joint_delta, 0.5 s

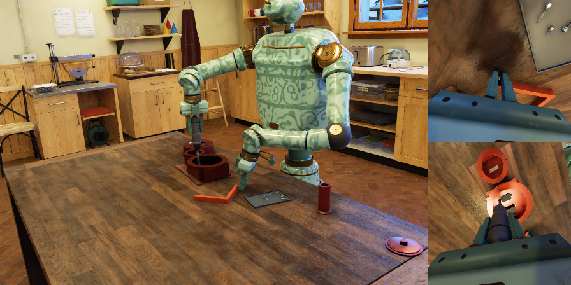R joints 79 35 -79 104 116 -117 37, 456 -143 201, -2 -1 -100, -94 34 1, 36. L joints 37 32 -62 104 67 -90 31, 409 106 17, 14 -22 -97, 82 58 -1, 9. Torso joints 350. Base. Camera 1233 1223 615, -51 -81 -29, -83 55 -6

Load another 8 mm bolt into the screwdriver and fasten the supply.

R502500500501502499501490 L501502501504504497502491 B500500500
